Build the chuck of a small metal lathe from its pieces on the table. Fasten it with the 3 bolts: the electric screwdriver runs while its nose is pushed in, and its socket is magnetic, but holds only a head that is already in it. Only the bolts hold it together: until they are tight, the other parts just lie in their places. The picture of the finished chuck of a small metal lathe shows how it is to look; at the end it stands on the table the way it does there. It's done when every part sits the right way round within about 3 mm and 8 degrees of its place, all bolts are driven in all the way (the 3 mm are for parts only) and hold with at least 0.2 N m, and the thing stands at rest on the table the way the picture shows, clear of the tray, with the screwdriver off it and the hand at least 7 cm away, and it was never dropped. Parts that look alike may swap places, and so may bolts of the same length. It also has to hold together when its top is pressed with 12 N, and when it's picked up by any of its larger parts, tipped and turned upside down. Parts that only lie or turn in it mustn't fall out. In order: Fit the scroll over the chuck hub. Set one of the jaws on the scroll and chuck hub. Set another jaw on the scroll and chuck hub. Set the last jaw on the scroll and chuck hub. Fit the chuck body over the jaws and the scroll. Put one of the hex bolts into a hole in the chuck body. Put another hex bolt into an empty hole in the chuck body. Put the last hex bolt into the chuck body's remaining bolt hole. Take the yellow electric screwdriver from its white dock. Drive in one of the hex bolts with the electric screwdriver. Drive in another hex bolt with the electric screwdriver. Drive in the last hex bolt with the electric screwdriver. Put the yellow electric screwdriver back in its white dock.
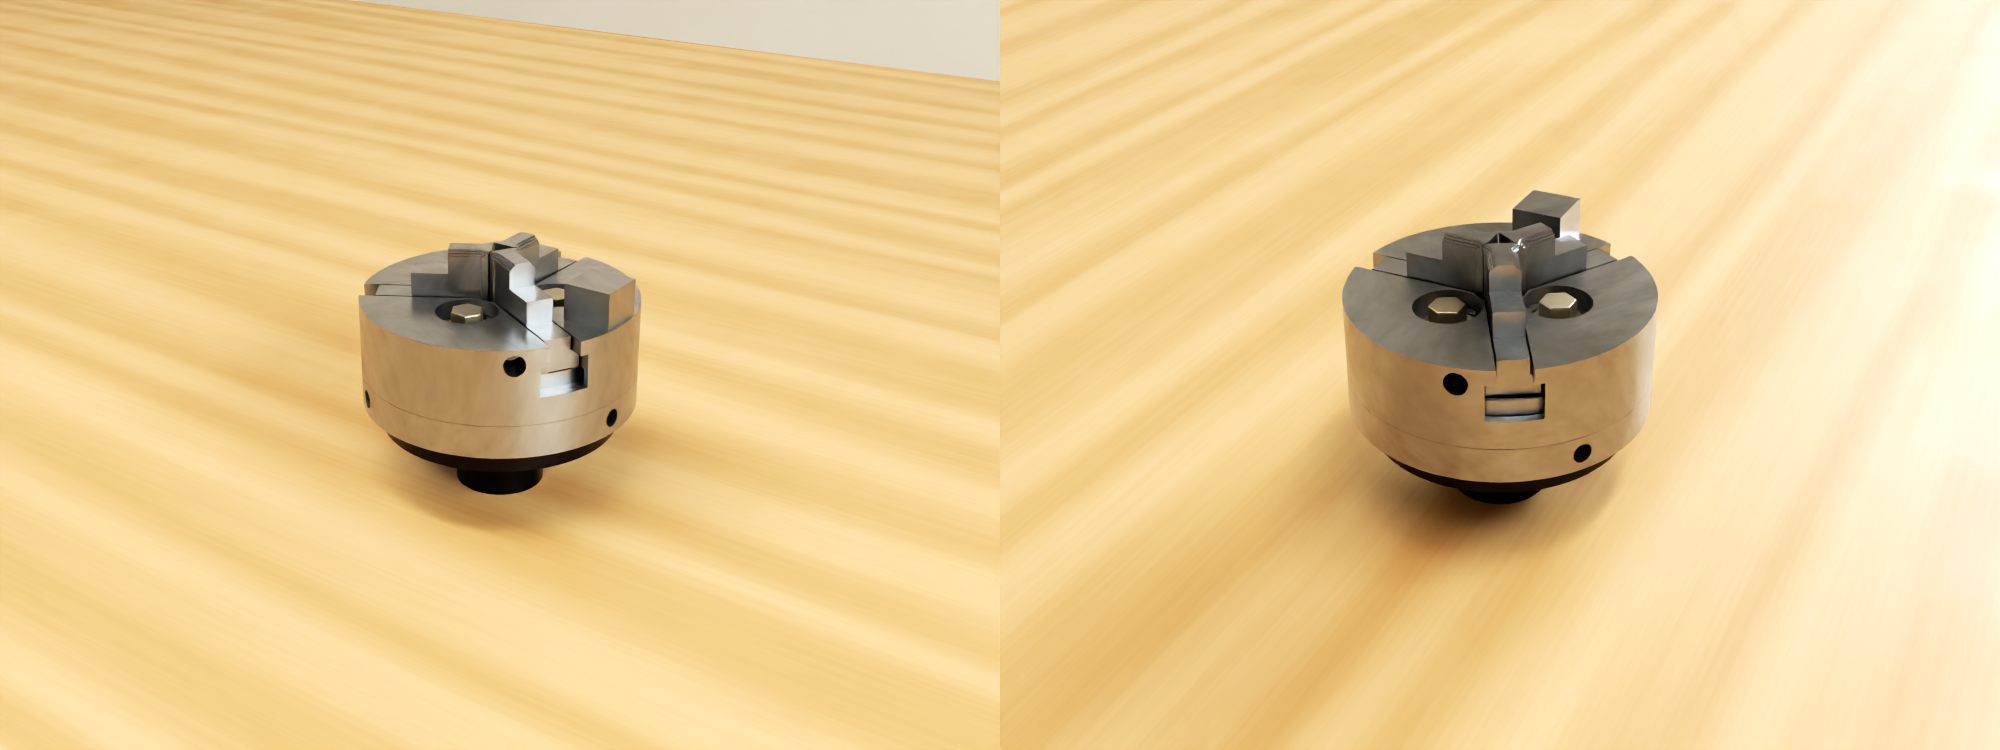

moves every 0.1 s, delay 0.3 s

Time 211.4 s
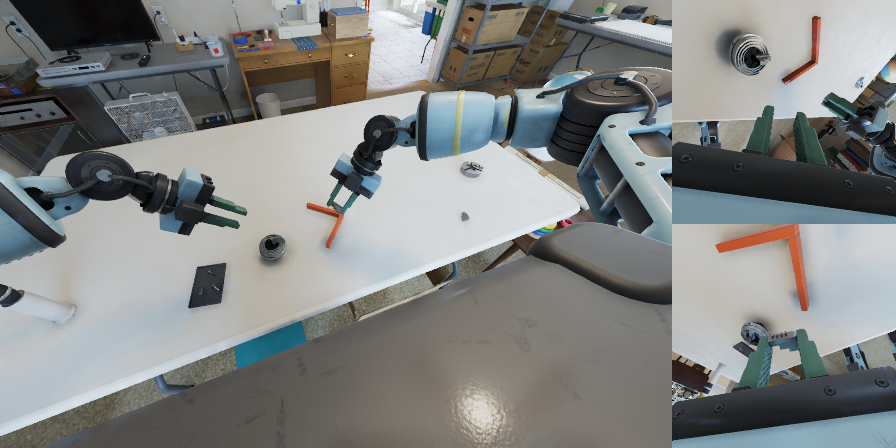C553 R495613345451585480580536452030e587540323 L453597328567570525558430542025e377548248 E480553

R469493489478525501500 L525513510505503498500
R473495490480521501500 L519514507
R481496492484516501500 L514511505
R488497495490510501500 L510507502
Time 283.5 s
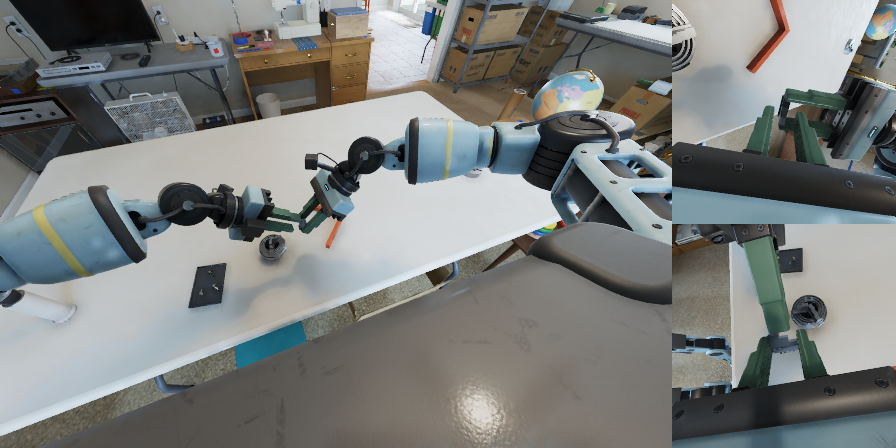C553 R479609329434571474463500593030e587552322 L478606328573563527558422524024e387556259 E480553

hold
hold
L500500500500500500476
hold
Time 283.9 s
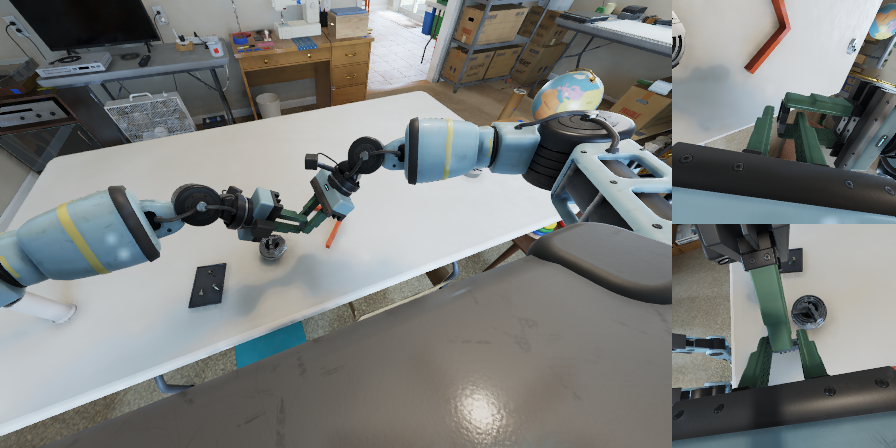C553 R479609329434571474463500593030e587552322 L480608329573563527558422524024e388556260 E480553

hold
hold
hold
hold
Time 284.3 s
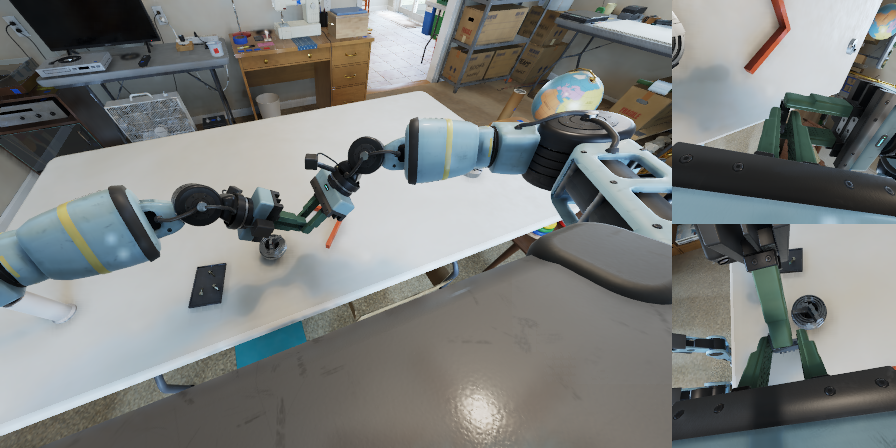C553 R479608329434571474463500593030e587552322 L480608329573563527558422524007e388556260 E480553

hold
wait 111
R500501500500501500514
hold
R500500500501500500513
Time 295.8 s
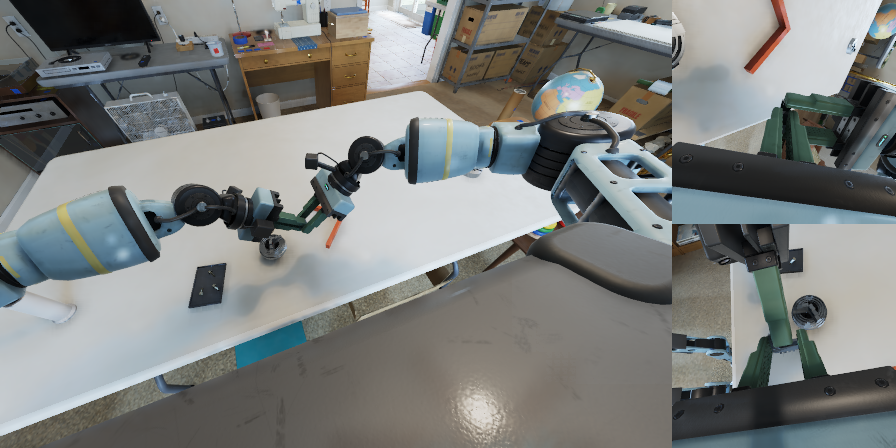C553 R479608329434570473463500593030e587552322 L480608329573563527558422524006e388556260 E480553

R502496501
R505492503
R512488506500500499500
R519484509501500497500 L499500500499500501500
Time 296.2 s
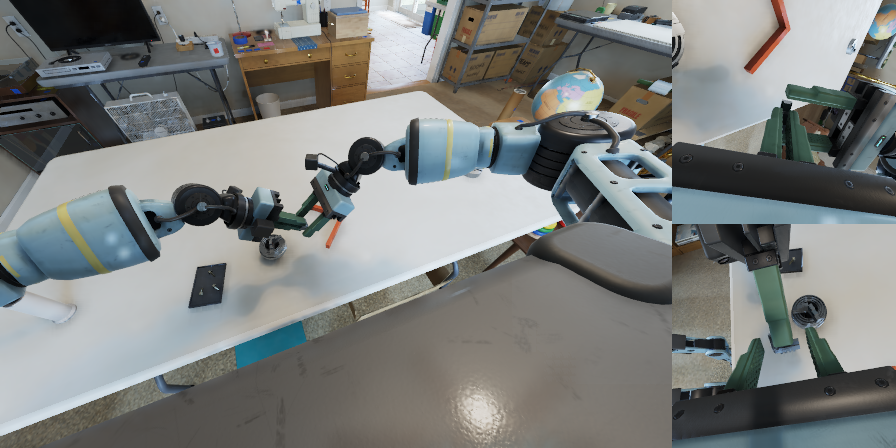C553 R480608329434571474463500593050e588552322 L480608329573563527558422524006e388556260 E480553

R527488515504500490500e510478498 L496501500496498502500
R534497521507500482500 L492502501493496504500
R537504526509500476500 L488505502489493507500
R536508528510500473500 L484506503486489510500
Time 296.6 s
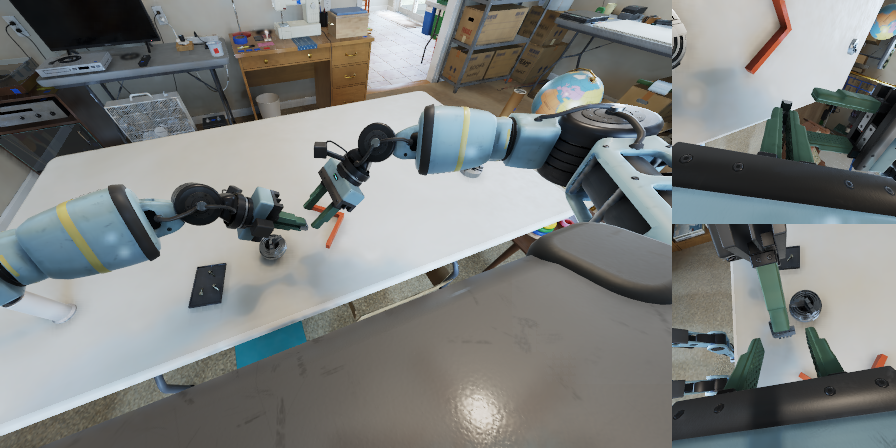C553 R488603333439576476463500593050e592546321 L479608329572565526559424527006e388555260 E480553

R529508523509500478500 L479509503482486513500
R518506515506500485500 L474511504480482516500
R509504508503500492500 L472511505480479518500
R503502503 L471510505481477519500
